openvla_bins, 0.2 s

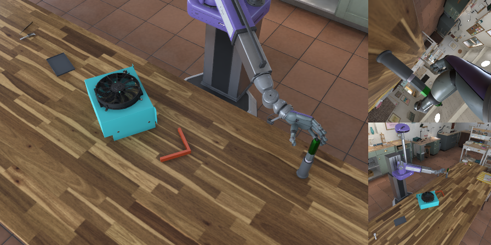R 472 78 1486, 8 82 -57, 99 1 15, 93, tips 15 -10 122, 21 104 119, 4 105 123, -13 105 119, -28 102 98. Base. Camera 1344, 0 -63 -77

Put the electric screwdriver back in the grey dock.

127 122 133 128 128 128 255 128 128 128 128 128 128 128 128 128 128 128 128 128 128 128 128 128 128
